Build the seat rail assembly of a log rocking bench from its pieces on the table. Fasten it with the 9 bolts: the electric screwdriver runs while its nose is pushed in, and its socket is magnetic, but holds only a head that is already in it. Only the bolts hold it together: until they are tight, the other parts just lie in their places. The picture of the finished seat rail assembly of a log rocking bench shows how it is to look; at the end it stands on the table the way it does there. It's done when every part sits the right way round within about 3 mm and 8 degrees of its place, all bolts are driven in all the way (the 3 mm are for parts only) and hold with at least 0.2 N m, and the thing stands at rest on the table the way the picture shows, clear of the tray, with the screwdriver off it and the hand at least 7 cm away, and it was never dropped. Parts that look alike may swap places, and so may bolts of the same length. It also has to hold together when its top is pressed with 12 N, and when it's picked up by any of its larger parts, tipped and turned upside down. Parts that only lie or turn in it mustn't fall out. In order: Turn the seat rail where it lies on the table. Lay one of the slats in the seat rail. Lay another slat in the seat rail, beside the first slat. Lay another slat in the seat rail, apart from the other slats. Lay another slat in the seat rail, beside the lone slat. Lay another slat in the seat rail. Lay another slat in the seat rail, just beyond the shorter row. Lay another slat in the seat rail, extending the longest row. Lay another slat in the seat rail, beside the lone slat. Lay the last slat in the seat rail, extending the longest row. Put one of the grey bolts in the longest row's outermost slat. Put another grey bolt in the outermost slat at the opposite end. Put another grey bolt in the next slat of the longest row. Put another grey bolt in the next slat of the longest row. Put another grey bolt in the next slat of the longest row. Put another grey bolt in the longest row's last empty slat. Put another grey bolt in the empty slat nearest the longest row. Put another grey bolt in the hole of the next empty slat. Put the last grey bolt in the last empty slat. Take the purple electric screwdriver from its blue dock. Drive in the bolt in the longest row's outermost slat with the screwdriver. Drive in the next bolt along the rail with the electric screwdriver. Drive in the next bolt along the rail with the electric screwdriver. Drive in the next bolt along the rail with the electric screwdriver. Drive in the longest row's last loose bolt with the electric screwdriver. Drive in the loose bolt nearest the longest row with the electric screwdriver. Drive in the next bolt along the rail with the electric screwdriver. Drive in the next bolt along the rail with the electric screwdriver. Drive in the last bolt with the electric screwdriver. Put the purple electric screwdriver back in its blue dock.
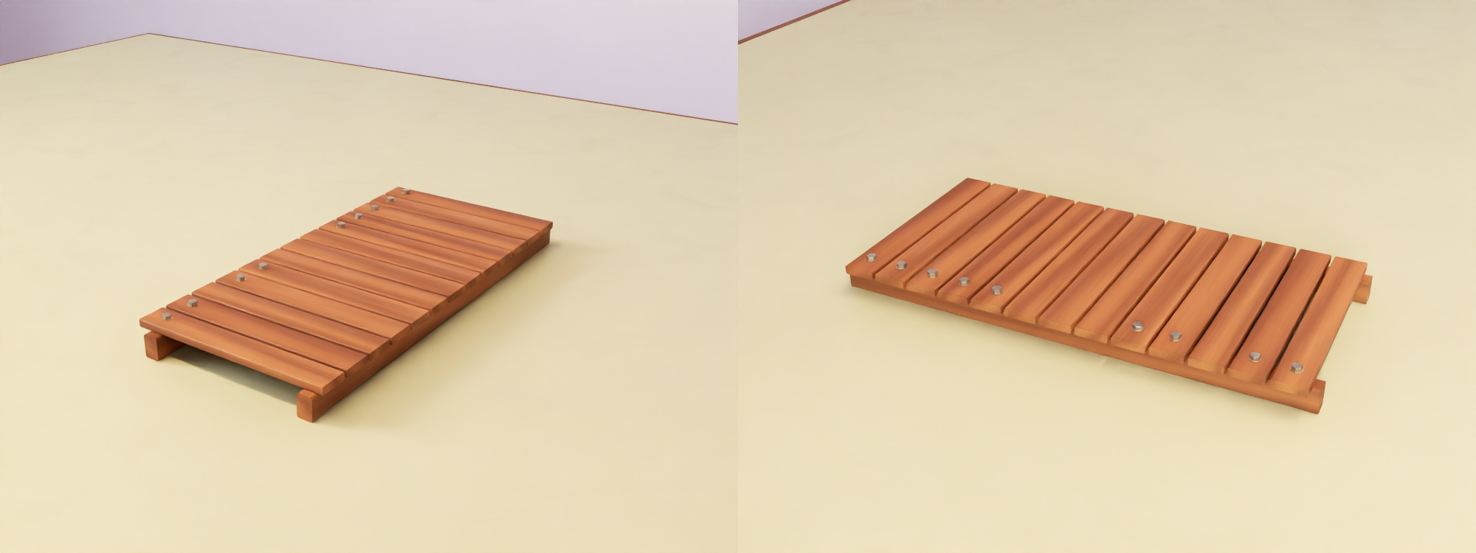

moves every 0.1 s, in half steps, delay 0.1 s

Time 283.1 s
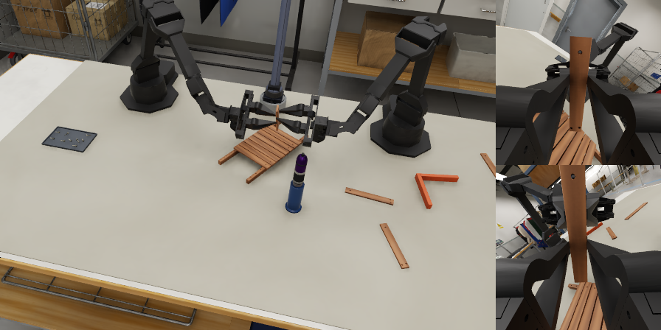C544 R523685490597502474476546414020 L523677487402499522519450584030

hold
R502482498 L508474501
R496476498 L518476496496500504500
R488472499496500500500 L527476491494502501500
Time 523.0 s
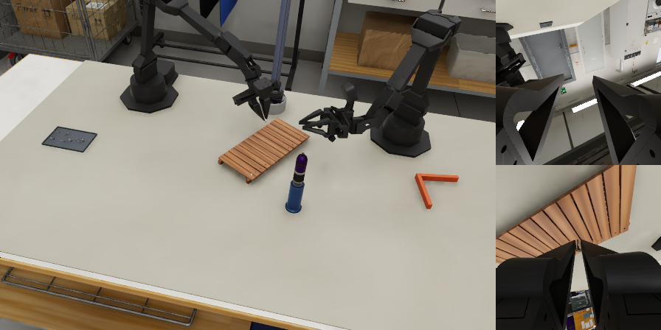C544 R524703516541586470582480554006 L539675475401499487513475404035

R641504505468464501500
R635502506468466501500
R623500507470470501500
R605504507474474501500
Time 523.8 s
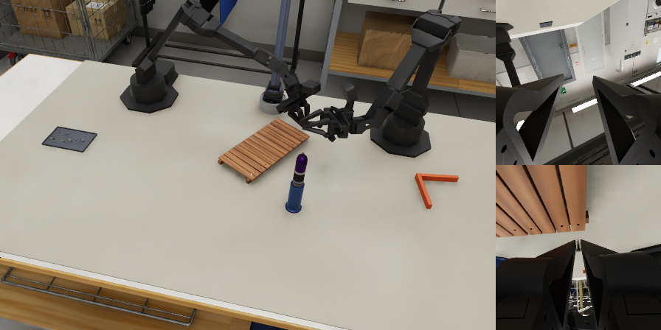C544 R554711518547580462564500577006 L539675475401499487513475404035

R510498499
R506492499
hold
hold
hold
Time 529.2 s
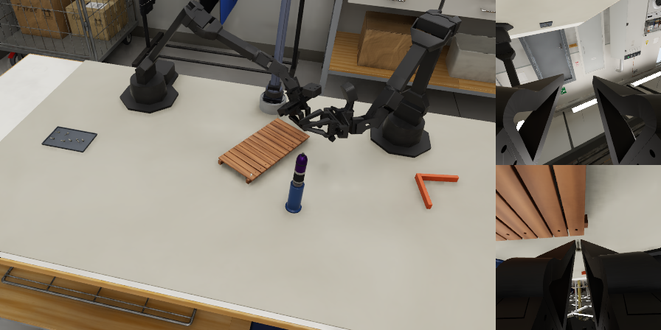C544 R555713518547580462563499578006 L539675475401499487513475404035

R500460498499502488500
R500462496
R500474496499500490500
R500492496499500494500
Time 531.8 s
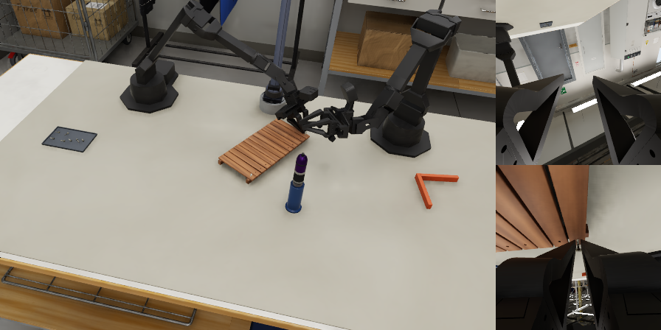C544 R554716518549579463563497577006 L539675475401499487513475404035

hold
hold
hold
hold
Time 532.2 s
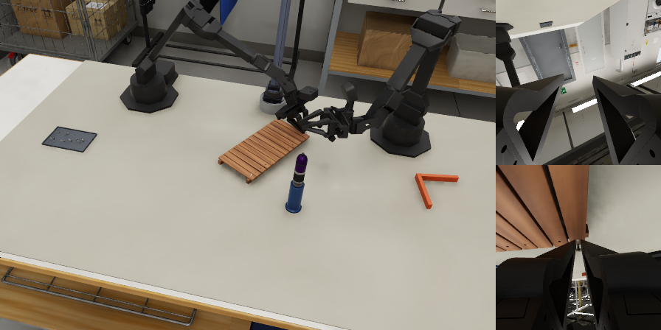C544 R554716518549579463563497577006 L539675475401499487513475404035

hold
hold
hold
hold
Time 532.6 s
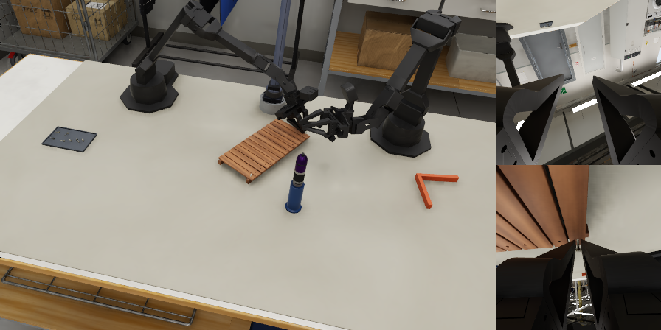C544 R554716518549579463563497577006 L539675475401499487513475404035

hold
hold
hold
hold
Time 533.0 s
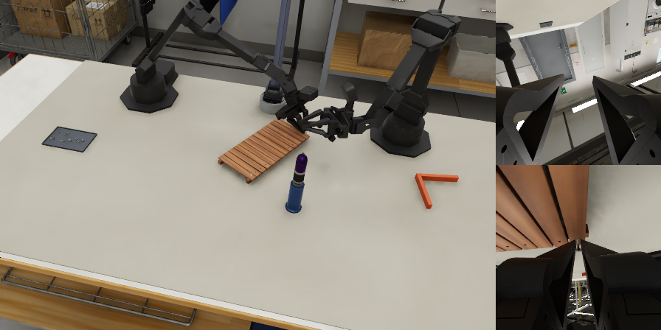C544 R554716518549579463563497577006 L539675475401499487513475404035

hold
hold
hold
hold
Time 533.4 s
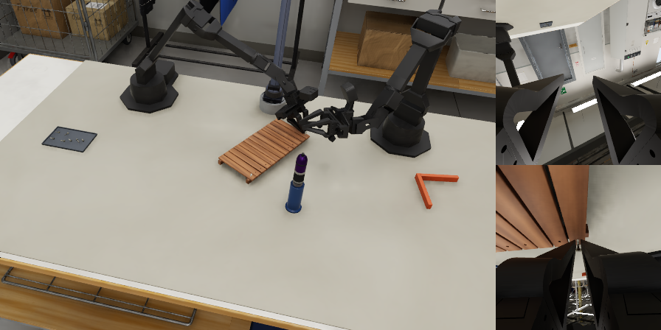C544 R554716518549579463563497577006 L539675475401499487513475404035

hold
hold
hold
hold
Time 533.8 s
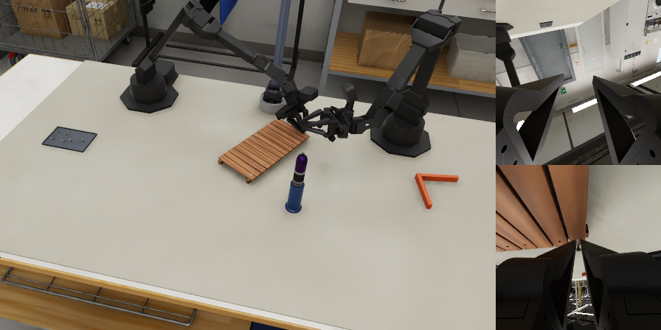C544 R554716518549579463563497577006 L539675475401499487513475404035

hold
hold
hold
hold
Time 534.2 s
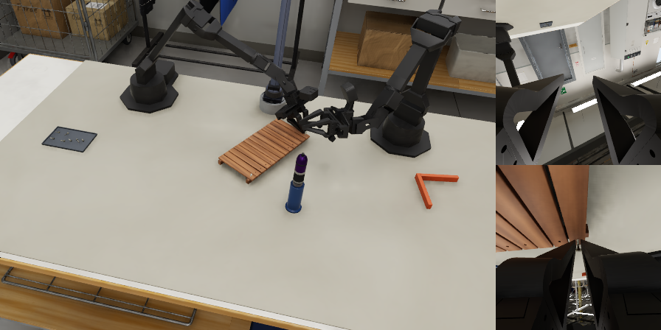C544 R554716518549579463563497577006 L539675475401499487513475404035

hold
hold
R502490498
R508470497499500494500
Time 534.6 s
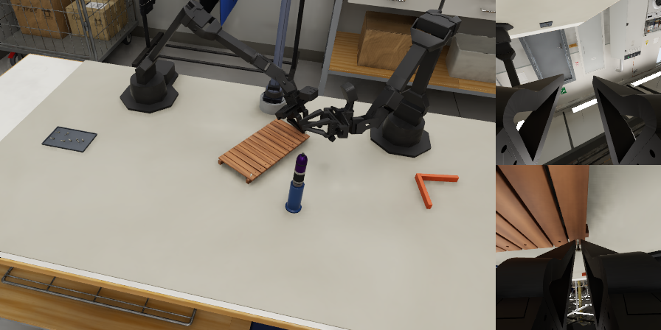C544 R554716518549579463563497577006 L539675475401499487513475404035

R512450499497500492500
R514442499497502490500
R514438499
R514436499497500488500
R514438497
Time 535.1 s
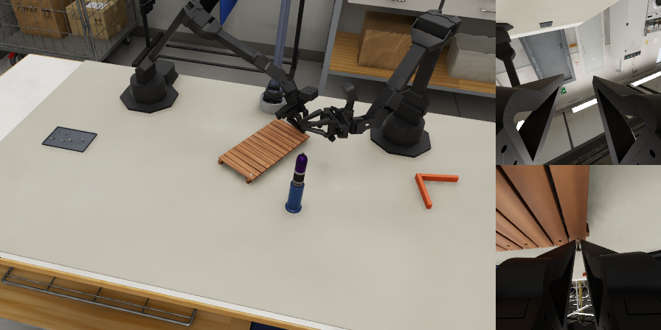C544 R553716518548579463564497577006 L539675475401499487513475404035

R514438497
R512446495497500490500
R508468495499500494500
R506488495500500496500
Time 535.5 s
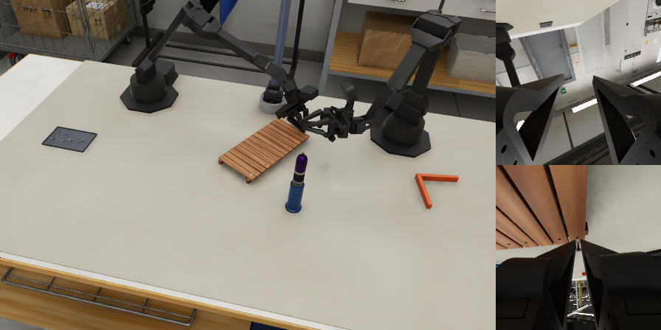C544 R554715518549579463564497577006 L539675475401499487513475404035

R506494495
R506498495500500496500
R504498496
hold
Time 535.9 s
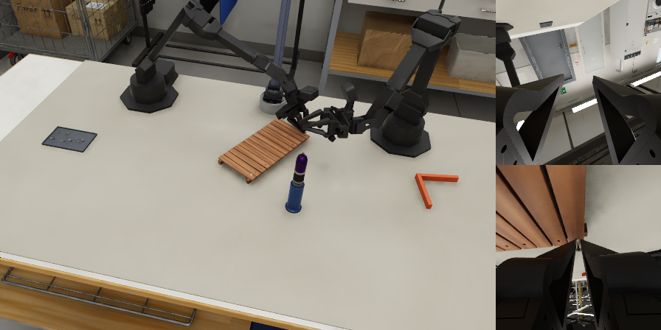C544 R554716519549579463564496577006 L539675475401499487513475404035

R502494496
hold
hold
hold
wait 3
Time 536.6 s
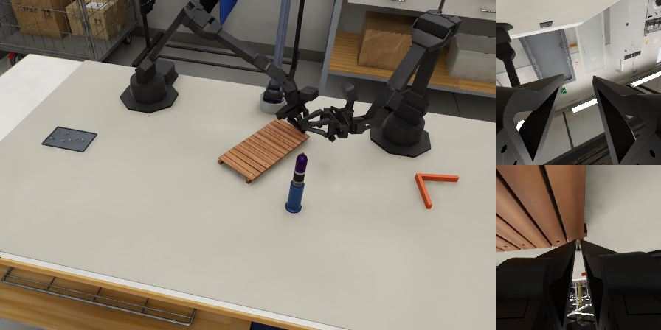C544 R554716519549579463563496577006 L539675475401499487513475404035

hold
hold
hold
hold
hold
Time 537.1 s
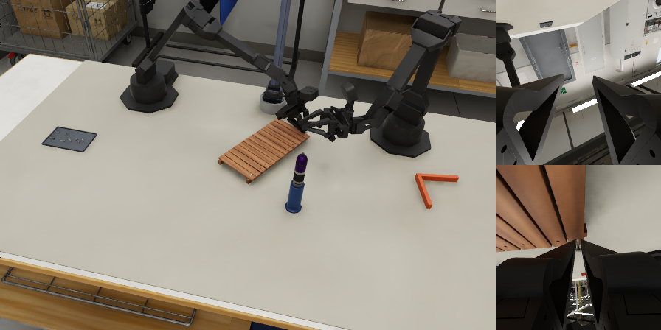C544 R554716519549579463563496577006 L539675475401499487513475404035

hold
hold
hold
hold
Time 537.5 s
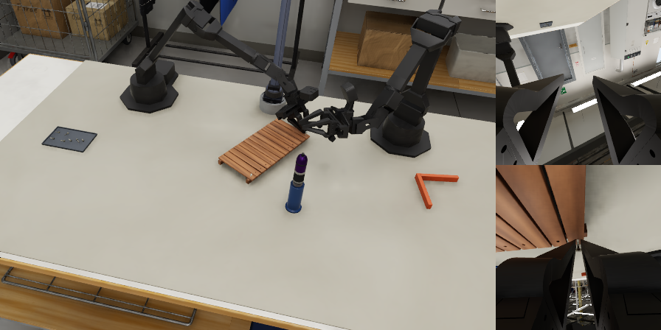C544 R554716519549579463563496577006 L539675475401499487513475404035

hold
hold
hold
hold
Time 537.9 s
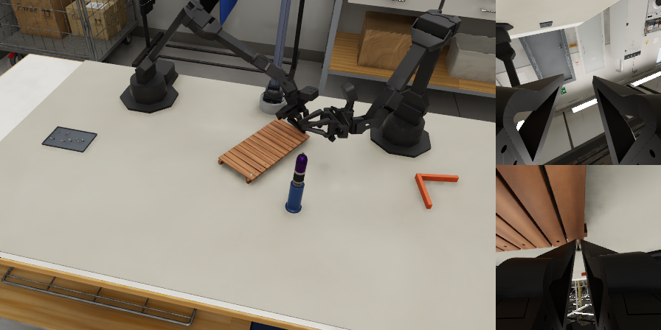C544 R554716519549579463563496577006 L539675475401499487513475404035

hold
hold
hold
hold
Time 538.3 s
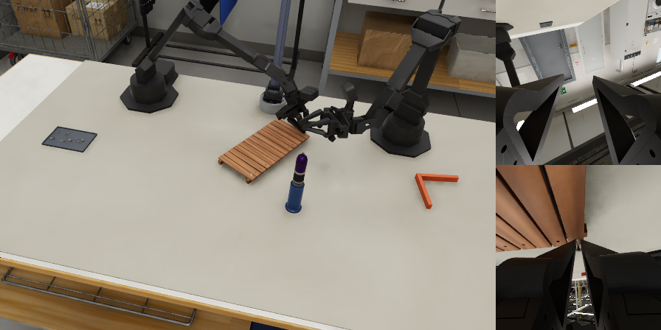C544 R554716519549579463563496577006 L539675475401499487513475404035

hold
hold
hold
hold
hold
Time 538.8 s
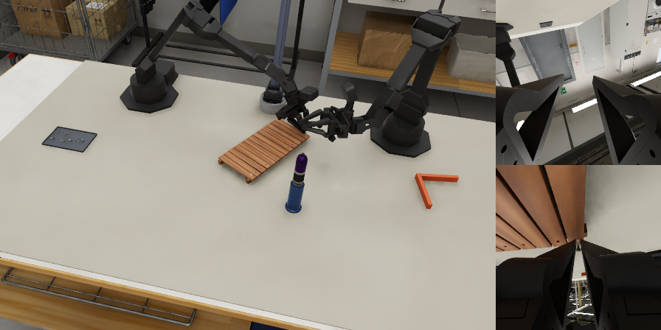C544 R554716519549579463563496577006 L539675475401499487513475404035

hold
hold
hold
hold
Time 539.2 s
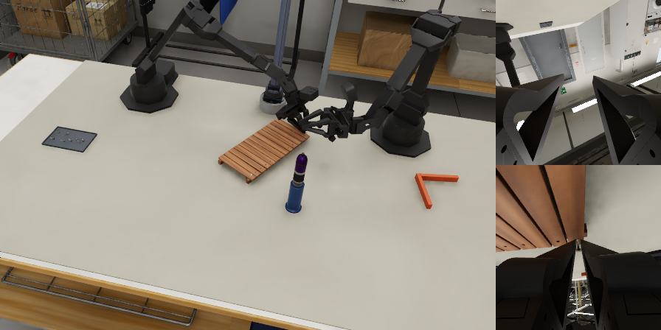C544 R554716519550579463563496577006 L539675475401499487513475404035

hold
hold
hold
hold
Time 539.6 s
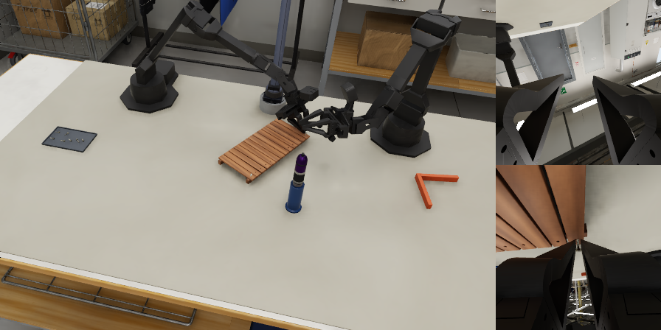C544 R554716519550579463563496577006 L539675475401499487513475404035

hold
hold
hold
hold
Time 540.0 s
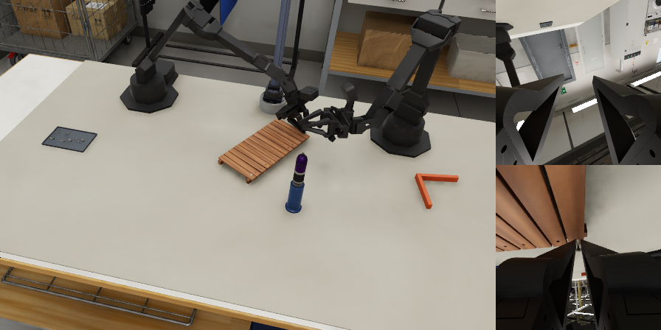C544 R554716519550579463563496577006 L539675475401499487513475404035

hold
hold
hold
hold
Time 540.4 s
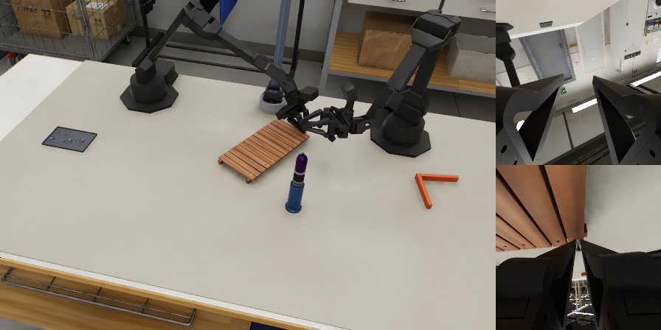C544 R554716519550579463563496577006 L539675475401499487513475404035

hold
hold
hold
R502486496
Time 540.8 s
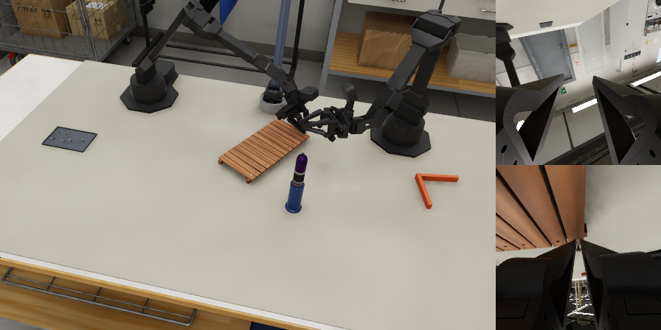C544 R554716519550579463563496577006 L539675475401499487513475404035

R506466497499502494500
R510450497497502492500
R512442495497502490500
R514440495
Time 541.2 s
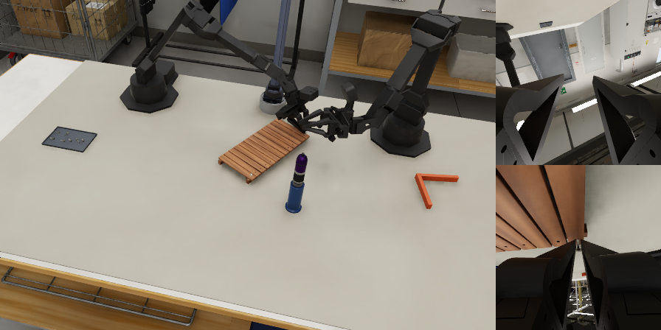C544 R554716519549579463564496577006 L539675475401499487513475404035

R514438495
R512440495
R508446495497500492500
R504456496
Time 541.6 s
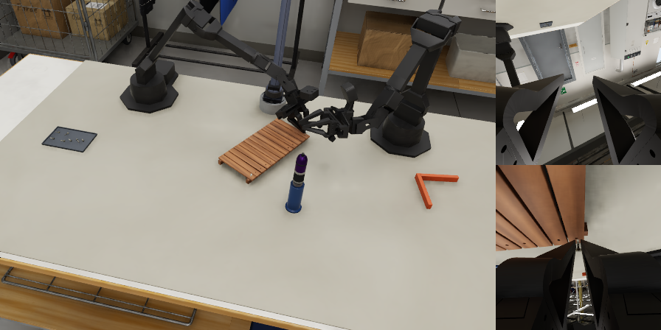C544 R554715518549579463564497577006 L539675475401499487513475404035

R502474496500500496500
R502486498
R502490496500500496500
R503492494
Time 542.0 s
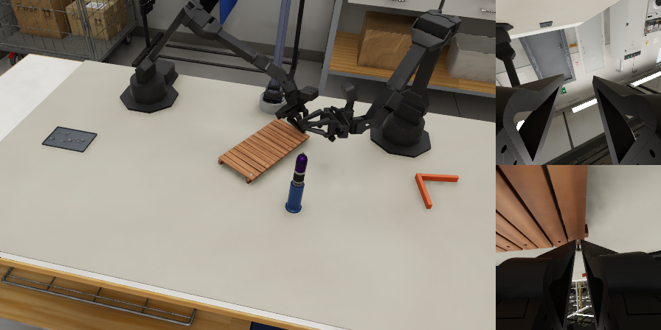C544 R554716519549579463564496577006 L539675475401499487513475404035

R501492494
R501494494
hold
hold
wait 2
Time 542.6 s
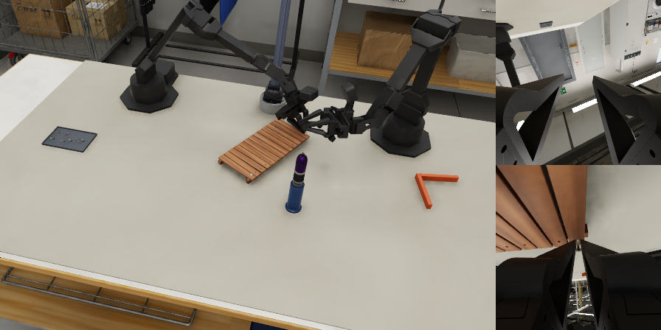C544 R554716518549579463564496577006 L539675475401499487513475404035

hold
hold
hold
hold
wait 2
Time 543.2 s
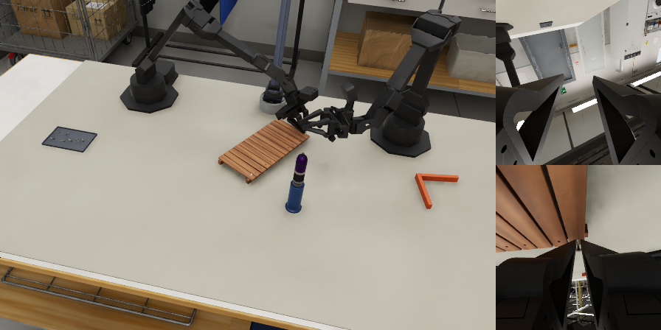C544 R554716518549579463564496577006 L539675475401499487513475404035

hold
hold
hold
hold
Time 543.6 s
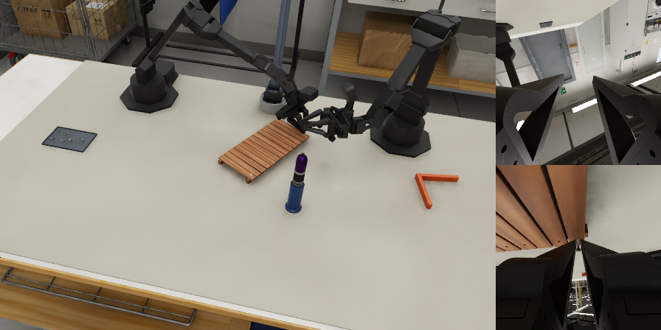C544 R554716518549579463564496577006 L539675475401499487513475404035

hold
hold
hold
hold
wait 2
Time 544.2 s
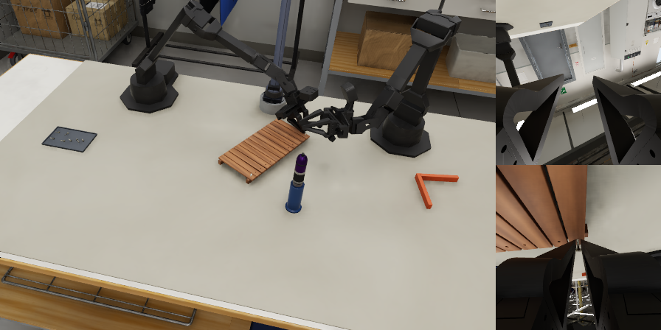C544 R554716518549579463564496577006 L539675475401499487513475404035

hold
hold
hold
hold
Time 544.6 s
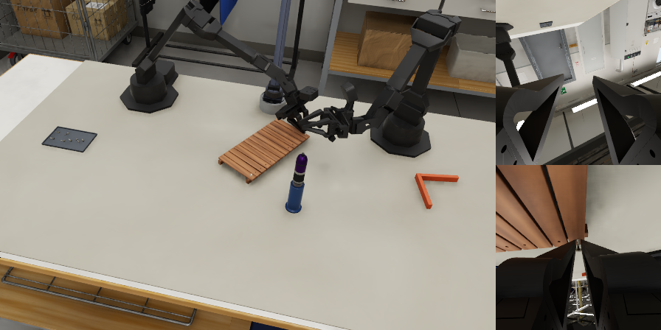C544 R554716518549579463564496577006 L539675475401499487513475404035

hold
hold
hold
hold
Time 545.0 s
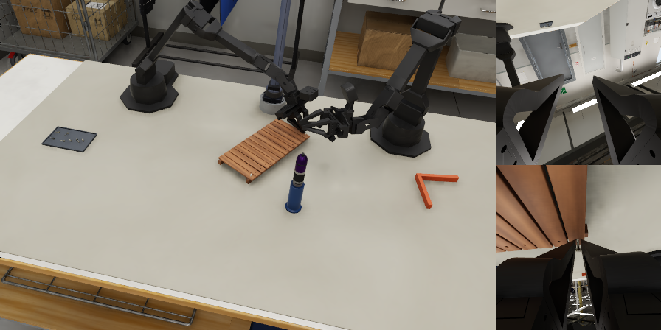C544 R554716518549579463564496577006 L539675475401499487513475404035

hold
hold
hold
hold
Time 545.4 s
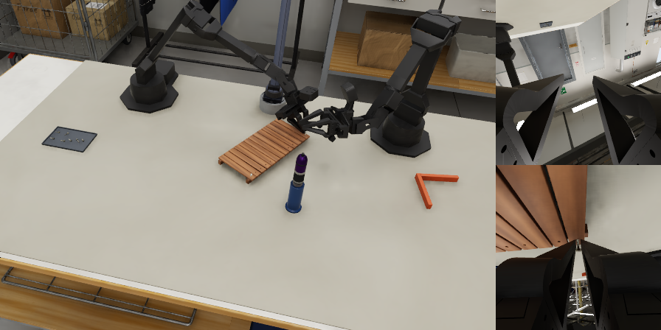C544 R554716518549579463564496577006 L539675475401499487513475404035

hold
hold
hold
hold
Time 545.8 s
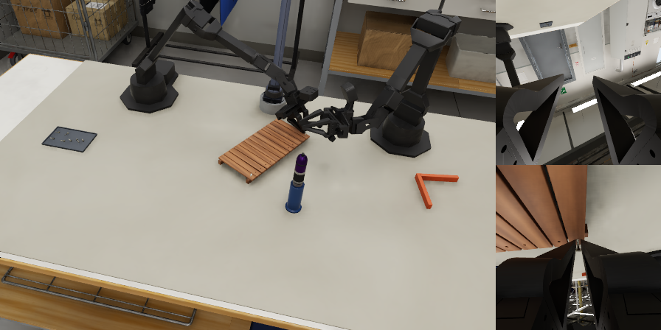C544 R554716518549579463564496577006 L539675475401499487513475404035

hold
hold
hold
hold
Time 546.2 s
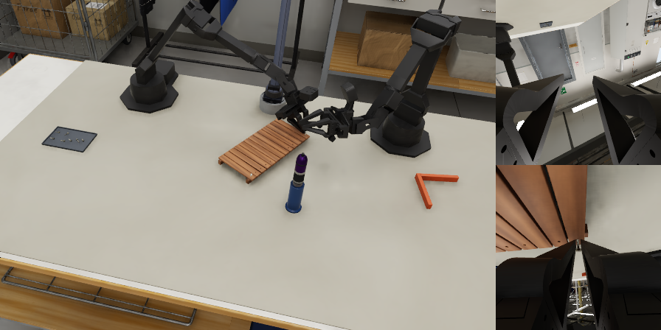C544 R554716518549579463564496577006 L539675475401499487513475404035

hold
hold
hold
hold
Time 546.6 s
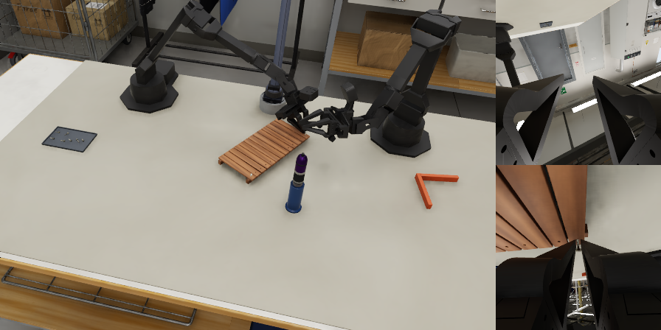C544 R554716518549579463564496577006 L539675475401499487513475404035

hold
R504478496500500496500
R510458495497500492500
R512448495
R514442495497502490500
